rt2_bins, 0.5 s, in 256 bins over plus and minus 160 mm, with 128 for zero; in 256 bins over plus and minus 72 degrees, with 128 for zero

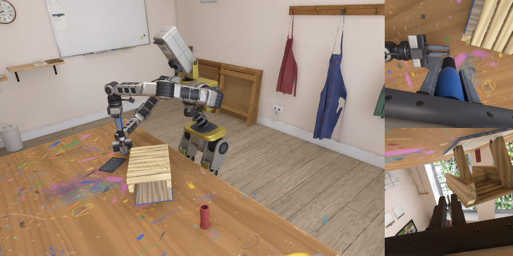R 468 -68 108, 32 94 -6, -95 33 0, 10. L 470 -60 278, 0 0 -100, 53 85 0, 36. Base. Camera 992 1244 868, -55 -72 -42, -77 63 -6

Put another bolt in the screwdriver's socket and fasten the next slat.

0 128 127 128 128 128 128 245 128 128 128 128 128 128 194 128 128 128
